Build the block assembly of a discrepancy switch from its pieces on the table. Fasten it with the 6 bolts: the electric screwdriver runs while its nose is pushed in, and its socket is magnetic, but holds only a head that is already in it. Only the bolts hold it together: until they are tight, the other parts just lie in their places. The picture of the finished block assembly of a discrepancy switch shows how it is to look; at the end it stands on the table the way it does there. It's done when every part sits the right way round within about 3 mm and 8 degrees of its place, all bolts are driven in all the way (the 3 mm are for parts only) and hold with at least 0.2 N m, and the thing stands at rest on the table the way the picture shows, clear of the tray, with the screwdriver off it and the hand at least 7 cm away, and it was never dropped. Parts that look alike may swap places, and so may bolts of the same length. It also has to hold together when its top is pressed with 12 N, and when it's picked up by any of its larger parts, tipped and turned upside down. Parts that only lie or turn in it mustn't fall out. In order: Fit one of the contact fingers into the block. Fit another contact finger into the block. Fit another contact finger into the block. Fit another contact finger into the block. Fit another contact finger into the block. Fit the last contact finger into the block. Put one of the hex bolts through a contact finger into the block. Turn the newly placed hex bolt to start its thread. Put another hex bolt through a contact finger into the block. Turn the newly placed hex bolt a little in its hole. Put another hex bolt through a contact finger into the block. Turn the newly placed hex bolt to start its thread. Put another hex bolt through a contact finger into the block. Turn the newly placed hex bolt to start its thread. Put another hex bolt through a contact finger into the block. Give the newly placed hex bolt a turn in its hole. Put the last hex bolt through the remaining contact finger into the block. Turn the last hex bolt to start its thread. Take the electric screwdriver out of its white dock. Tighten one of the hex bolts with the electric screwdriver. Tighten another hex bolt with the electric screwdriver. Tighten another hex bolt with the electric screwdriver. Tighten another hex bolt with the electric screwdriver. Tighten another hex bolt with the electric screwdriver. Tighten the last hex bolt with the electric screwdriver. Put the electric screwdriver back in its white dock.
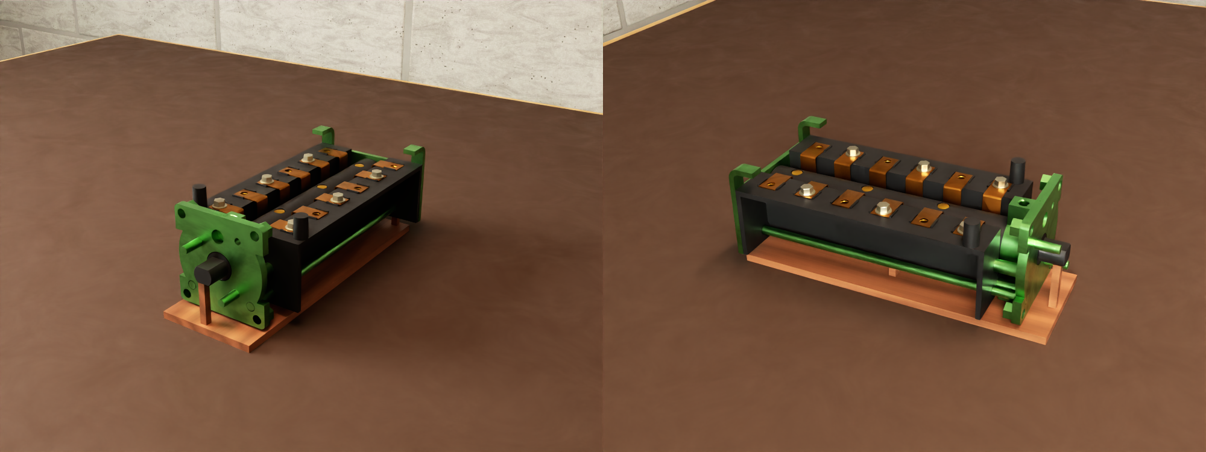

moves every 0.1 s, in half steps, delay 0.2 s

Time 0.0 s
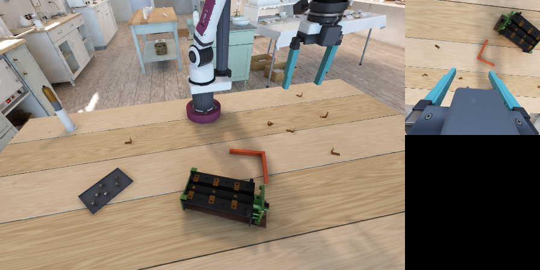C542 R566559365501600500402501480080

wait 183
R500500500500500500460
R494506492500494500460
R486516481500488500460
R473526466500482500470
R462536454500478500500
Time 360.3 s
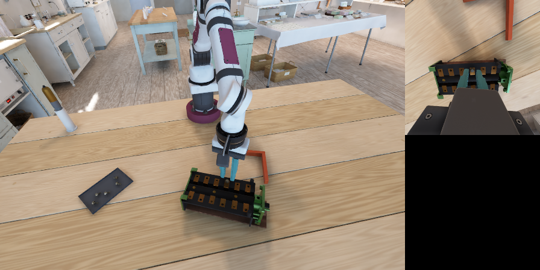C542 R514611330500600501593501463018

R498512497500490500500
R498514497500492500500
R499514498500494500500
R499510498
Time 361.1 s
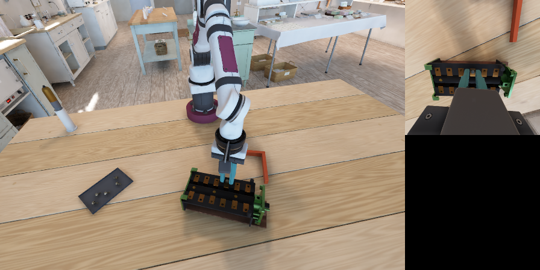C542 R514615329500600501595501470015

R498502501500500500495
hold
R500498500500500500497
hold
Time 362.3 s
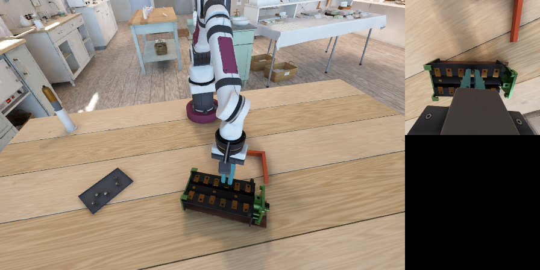C542 R514615329500600501595501470008

R500504500500598500500
R500504500498608501500
R500502500498610501500
R500502500500608500500
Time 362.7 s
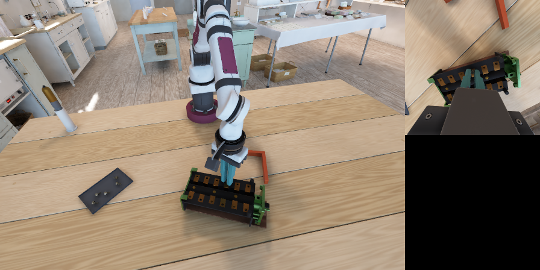C542 R514615329500600501566501425008

R500502500500608500500
R500502500500610500500
R500502500499610498500
R500502500499608498500
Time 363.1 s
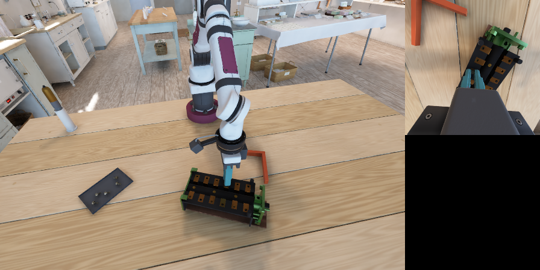C542 R514615330500600501488501401008

R500502500500610500500
R502502499500610500500
R502502499500610500500
R500502500500608500500
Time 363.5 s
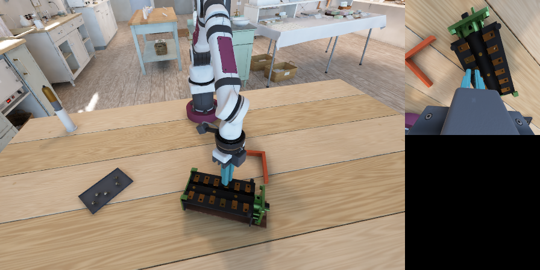C542 R516615331501600500418501443008

R500502500500608500500
R500502500500610500500
R500502500500610500500
R500502500500610500500
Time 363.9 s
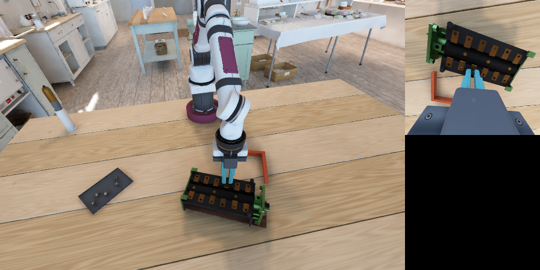C542 R517615330500600499402500522007

R500502500500610500500
R500502500499610498500
R499502498499608498500
R499502498500608500500
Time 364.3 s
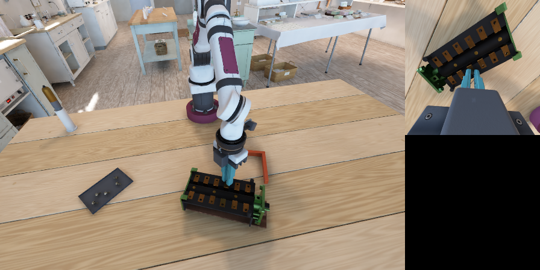C542 R517616329500600499452500588007

R499502498500610500500
R499502498498610501500
R499500498498610501500
R499500498500608500500
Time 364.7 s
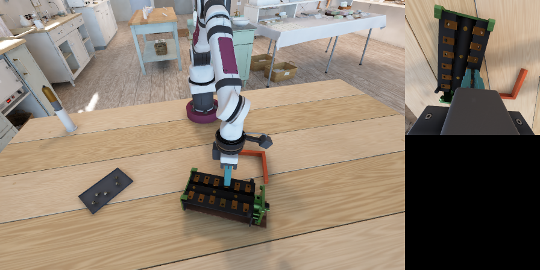C542 R516616328499600500533500594007

R499500498500608500500
R500500500498610501500
R500500500498588501500
R500498500498544501500
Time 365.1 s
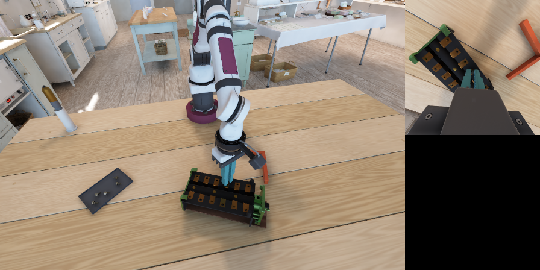C542 R515616328499600501592500539007

R500496500
hold
hold
hold
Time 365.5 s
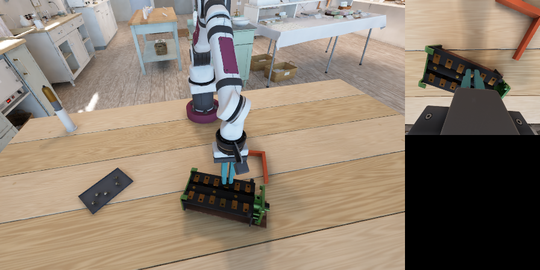C542 R514616328499600501600501509007

hold
hold
hold
hold
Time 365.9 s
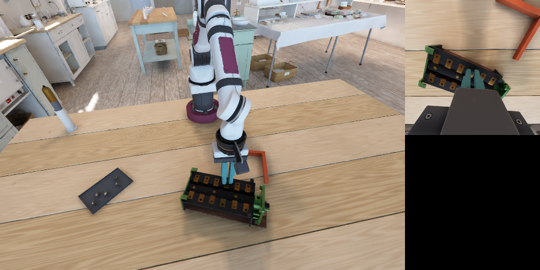C542 R514616328499600501600501510007

R500498500
R500500500500500500508
hold
hold
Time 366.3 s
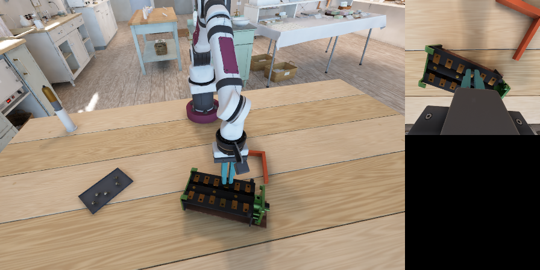C542 R514616328499600501600501510007

hold
hold
hold
hold
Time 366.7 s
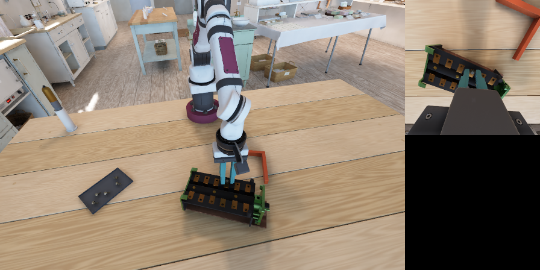C542 R514616328499600501600501510015

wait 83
R500500500500500500509
R499488498500498500500
R496470498500492500500
R475460493500474500500
R446460487500454500500
R426468482500444500500
R413480482500444500500
